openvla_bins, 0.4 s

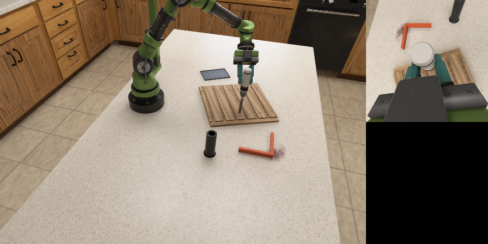R 256 -169 1085, -3 100 -7, -100 -3 2, 32. Camera 772, 1 -75 -66

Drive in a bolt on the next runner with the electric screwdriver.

128 131 130 128 128 128 63
